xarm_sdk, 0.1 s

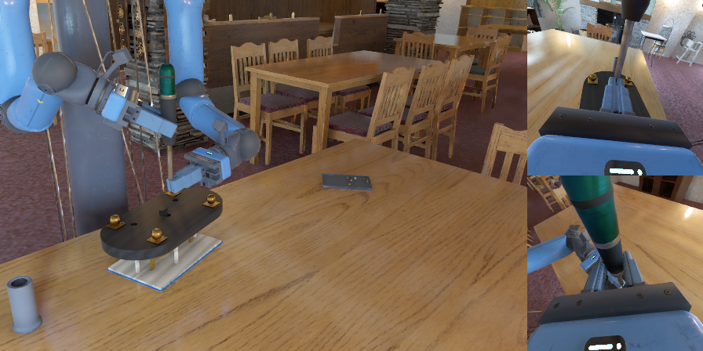R 455 -18 299, 38 80 -46, 91 -42 0, 30. L 452 -9 172, 26 -95 -15, -97 -26 0, 2. Base. Camera 1291 -403 573, -74 55 -38, 58 81 3
right.set_servo_cartesian([455.4, -18.4, 299.0, 179.7, -62.4, 65.2])
right.set_gripper_position(271)
left.set_servo_cartesian([452.2, -9.2, 171.5, 179.1, -81.2, -74.0])
left.set_gripper_position(15)
base.move(0.0, 0.0, 0.0)

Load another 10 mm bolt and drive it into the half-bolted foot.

right.set_servo_cartesian([454.8, -19.1, 296.7, 179.8, -62.2, 65.1])
right.set_gripper_position(0)
left.set_servo_cartesian([452.2, -8.9, 172.4, 179.2, -81.4, -74.0])
left.set_gripper_position(0)
base.move(0.0, -0.1, 0.0)
